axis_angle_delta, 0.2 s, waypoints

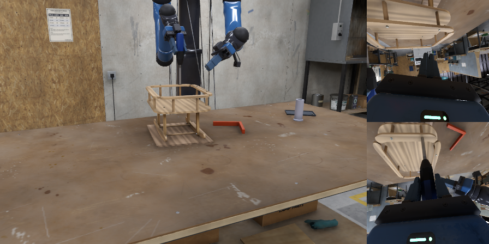R 576 -227 343, 60 13 -79, -21 98 0, 36. L 730 -139 286, 35 -75 -56, 93 23 28, 2. Base. Camera 1982 -561 406, -94 23 -26, 24 97 0

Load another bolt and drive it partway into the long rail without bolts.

right position: -0.2 0.0 0.7; gripper: 0.0
left position: -0.1 0.1 0.1; rotation: -0.65 -0.75 0.12 0.1; gripper: 0.0
base: 0.0 0.0 0.0
